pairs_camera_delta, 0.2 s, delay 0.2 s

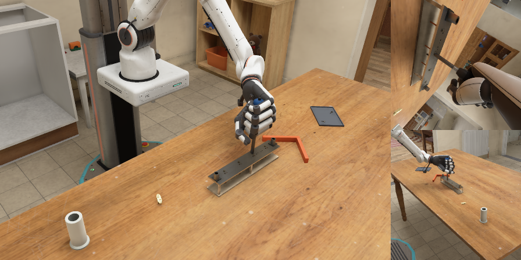R 117 13 992, -65 55 -52, 76 50 -43, 0, tips 49 91 146, 30 59 91, 8 55 94, -14 50 86, -30 49 81. Base. Camera 717, 1 -84 -55

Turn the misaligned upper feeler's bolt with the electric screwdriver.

position x=+2 y=+3 z=-4 rotation rx=+0.2 ry=-2.4 rz=-1.6 thumb thumb_x=-1 thumb_y=+1 thumb_z=+0 index index_x=+0 index_y=+8 index_z=-7 middle middle_x=+0 middle_y=+7 middle_z=-11 ring ring_x=-2 ring_y=+11 ring_z=-9 little little_x=-1 little_y=+7 little_z=-8 | base forward=+0 left=+0 turn_left=+0.0
